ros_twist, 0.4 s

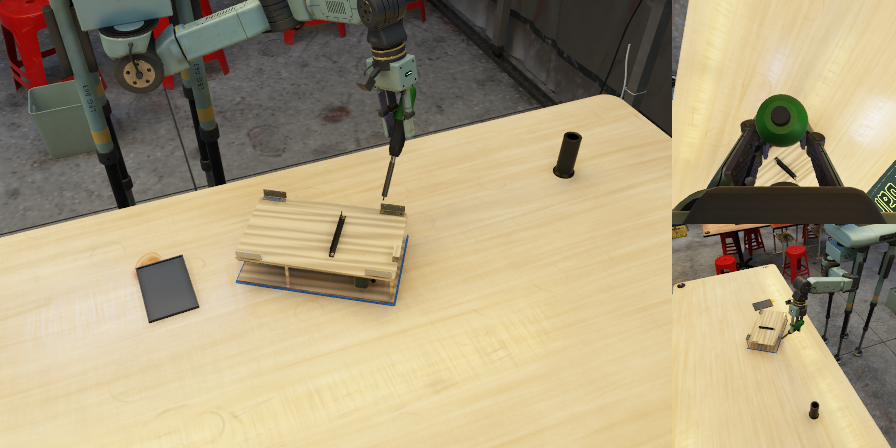R 674 464 955, 21 11 -97, 89 40 23, 30. Base. Camera 1669 -11 1713, -69 23 -68, 34 94 -3

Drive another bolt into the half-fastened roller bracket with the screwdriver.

twist: {linear: {x: 0.151, y: -0.047, z: 0.130}, angular: {x: 0.92, y: 0.20, z: -1.45}}
gripper: {position: 0.001}
cmd_vel: {linear: {x: 0.000, y: 0.000}, angular: {z: 0.000}}
